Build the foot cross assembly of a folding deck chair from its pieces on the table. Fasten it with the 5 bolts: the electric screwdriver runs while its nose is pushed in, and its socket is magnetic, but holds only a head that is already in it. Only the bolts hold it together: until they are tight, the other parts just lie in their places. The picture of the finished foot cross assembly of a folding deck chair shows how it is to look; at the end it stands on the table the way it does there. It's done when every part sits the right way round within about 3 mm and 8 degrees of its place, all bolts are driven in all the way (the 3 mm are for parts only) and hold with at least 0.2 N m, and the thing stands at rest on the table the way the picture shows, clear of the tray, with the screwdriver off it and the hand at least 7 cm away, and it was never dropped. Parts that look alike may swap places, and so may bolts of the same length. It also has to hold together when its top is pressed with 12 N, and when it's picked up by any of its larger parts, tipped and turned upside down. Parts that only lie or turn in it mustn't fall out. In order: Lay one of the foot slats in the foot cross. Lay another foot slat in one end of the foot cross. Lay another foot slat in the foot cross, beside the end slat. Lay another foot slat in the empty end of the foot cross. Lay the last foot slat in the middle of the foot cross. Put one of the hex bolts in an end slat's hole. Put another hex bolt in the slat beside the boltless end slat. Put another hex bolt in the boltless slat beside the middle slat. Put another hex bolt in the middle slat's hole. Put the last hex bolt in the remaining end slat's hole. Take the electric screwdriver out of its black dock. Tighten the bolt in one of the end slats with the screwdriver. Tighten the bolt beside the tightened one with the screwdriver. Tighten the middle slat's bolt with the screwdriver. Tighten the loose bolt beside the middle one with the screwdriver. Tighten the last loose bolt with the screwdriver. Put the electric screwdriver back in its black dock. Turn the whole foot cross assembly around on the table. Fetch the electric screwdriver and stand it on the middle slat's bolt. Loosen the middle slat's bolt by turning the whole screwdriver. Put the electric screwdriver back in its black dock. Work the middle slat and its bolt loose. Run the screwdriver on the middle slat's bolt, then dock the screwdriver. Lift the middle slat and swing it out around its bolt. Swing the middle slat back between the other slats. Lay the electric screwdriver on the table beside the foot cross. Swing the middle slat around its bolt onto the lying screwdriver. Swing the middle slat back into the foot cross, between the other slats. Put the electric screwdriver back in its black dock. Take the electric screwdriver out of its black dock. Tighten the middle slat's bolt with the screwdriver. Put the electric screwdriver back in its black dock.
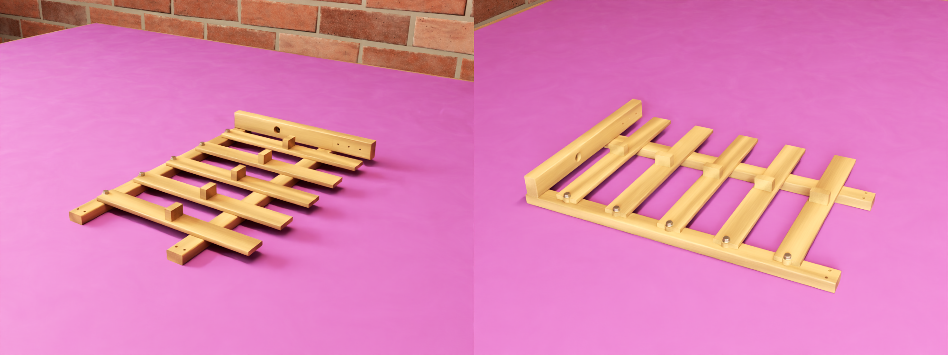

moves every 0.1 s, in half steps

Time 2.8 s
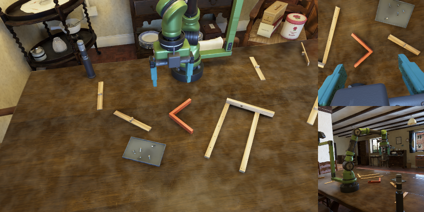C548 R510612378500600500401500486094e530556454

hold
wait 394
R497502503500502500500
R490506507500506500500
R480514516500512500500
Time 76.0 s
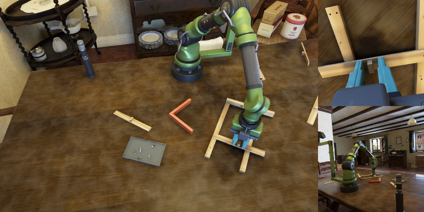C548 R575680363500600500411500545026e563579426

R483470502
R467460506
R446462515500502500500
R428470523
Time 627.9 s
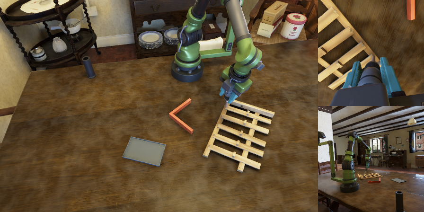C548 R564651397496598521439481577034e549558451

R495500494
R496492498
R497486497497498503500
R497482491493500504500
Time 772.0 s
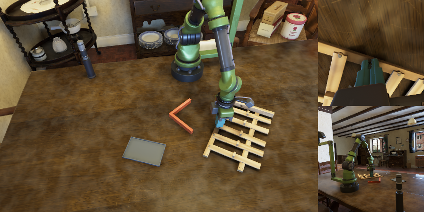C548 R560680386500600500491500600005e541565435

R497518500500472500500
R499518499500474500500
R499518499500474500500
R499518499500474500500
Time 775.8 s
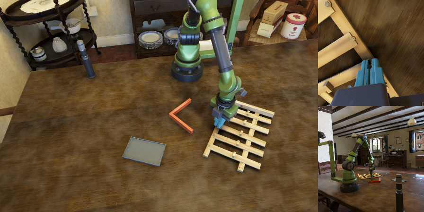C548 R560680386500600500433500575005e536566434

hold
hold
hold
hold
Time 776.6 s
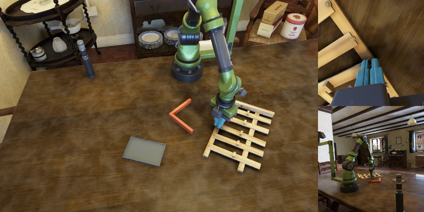C548 R560680386500600500433500574005e536566434

hold
hold
hold
hold
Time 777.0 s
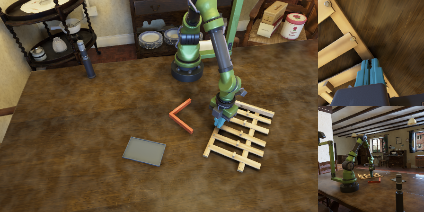C548 R560680386500600500433500575005e536566434

hold
hold
hold
hold
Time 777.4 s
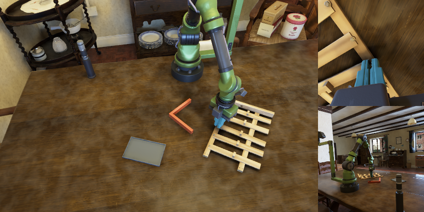C548 R560680386500600500433500575005e536566434

hold
hold
hold
hold
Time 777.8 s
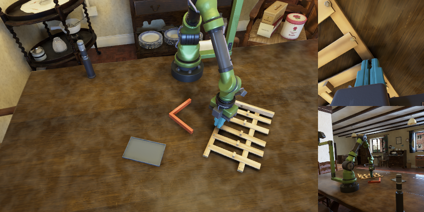C548 R560680386500600500433500575005e536566434

hold
hold
hold
hold
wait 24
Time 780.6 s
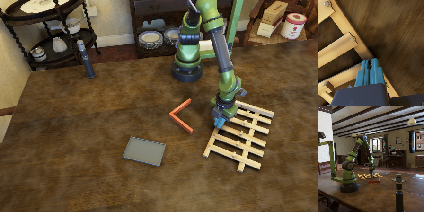C548 R560680386500600500433500575005e536566434

hold
hold
hold
hold
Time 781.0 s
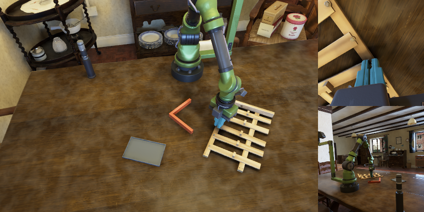C548 R560680386500600500433500575005e536566434

R499520499
R499522499499498501500
R499522499499488501500
R499522499500472500500
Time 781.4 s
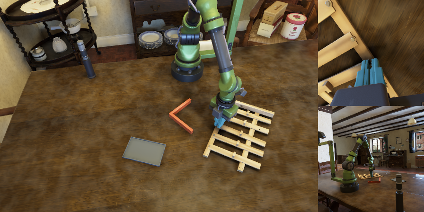C548 R560680386500600500431500572005e536566434

R499522499500444500500
R500522500500420500500
R500522500499408499500
R500522500500408500500
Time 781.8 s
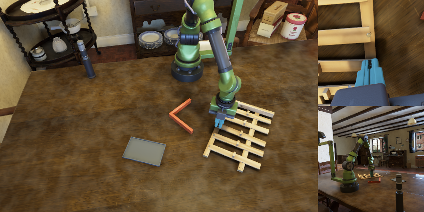C548 R560680386500600500404500528005e532567433

R500522500500418500500
R500522500500426500500
R501524501500424500500e478518479
R501524501500418500500
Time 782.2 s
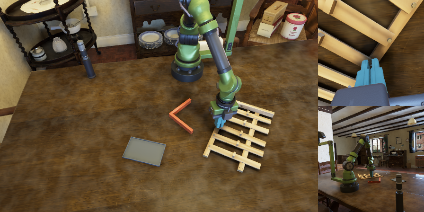C548 R560680386500600500403500477006e528568431

R500524503500408500500
R500524503500402500500
R498524504500410500500
R497524503501424501500
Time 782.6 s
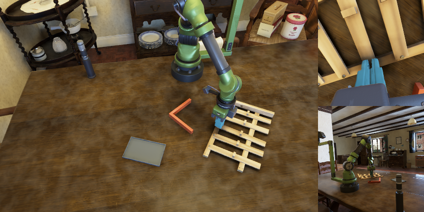C548 R560680386500600499445500417005e523570430

R496522501501446501500
R496522501500470500500
R496522501500486500500
hold
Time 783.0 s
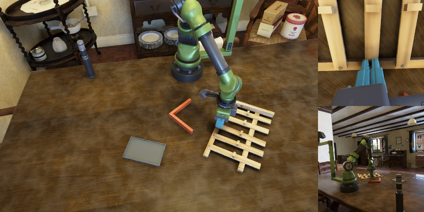C548 R560680386500600500468500405005e522571429

hold
hold
hold
hold
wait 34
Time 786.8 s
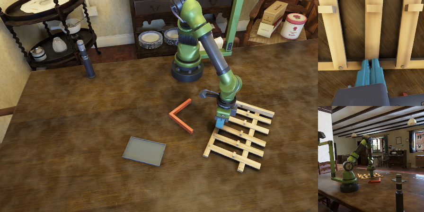C548 R560680386500600500469500405005e522571429

hold
hold
hold
hold
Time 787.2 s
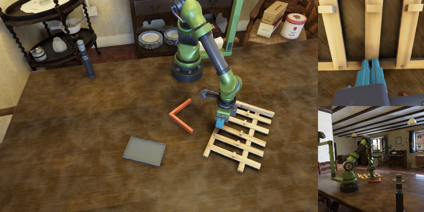C548 R560680386500600500469500405005e522571429

hold
hold
hold
hold
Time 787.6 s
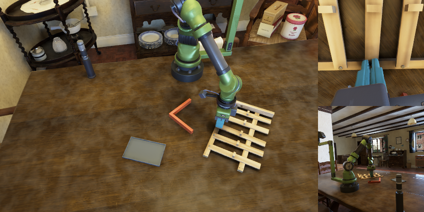C548 R560680386500600500469500405005e522571429

hold
hold
hold
hold
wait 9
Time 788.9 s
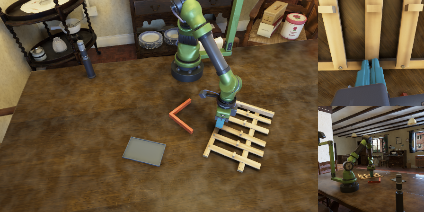C548 R560680386500600500469500405005e522571429

hold
hold
hold
hold
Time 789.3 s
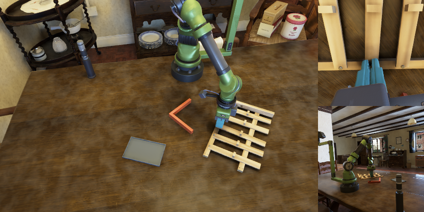C548 R560680386500600500469500405005e522571429

hold
hold
hold
hold
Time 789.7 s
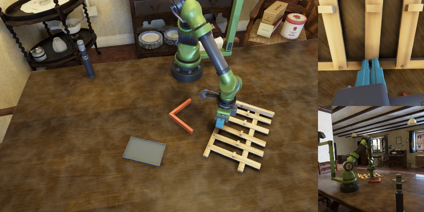C548 R560680386500600500469500405005e522571429

hold
hold
hold
hold
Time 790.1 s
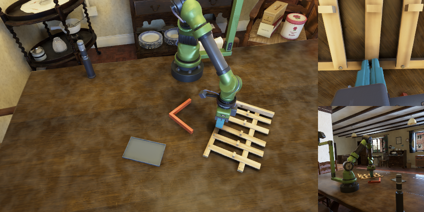C548 R560680386500600500469500405005e522571429

hold
hold
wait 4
R496518501
R494512503
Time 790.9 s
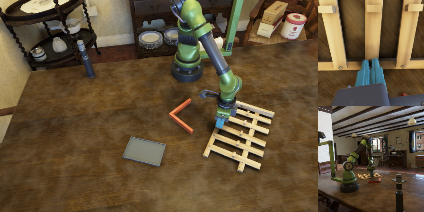C548 R560680386500600500469500405005e522571429

R497506503
R499500501500500500514
R499498501501500501509e493504498
hold
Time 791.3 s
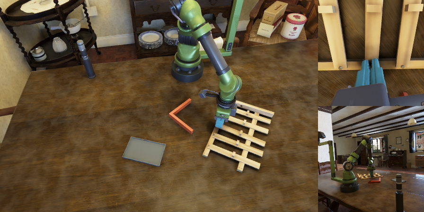C548 R560680386500600500469500405005e521571429

R501498499
hold
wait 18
R500498500
R500492500
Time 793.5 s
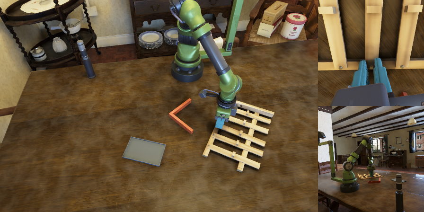C548 R560680386500600500469500405014e521571429

R507482499
R520470495500502500500
R537466490500506500540
R560474482500510500540
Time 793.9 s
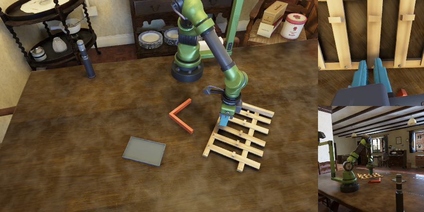C548 R565674385500600500467500406014e523569431

R579486476500512500540
R589498472500514500540
R587506471499514499540
R573516476499512499540
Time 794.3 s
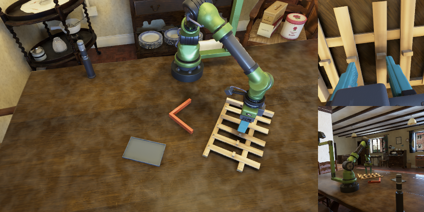C548 R581673380500600500459500409053e534575423

R553524483500510500534
R530526491
R514522495
R504516499499500499500
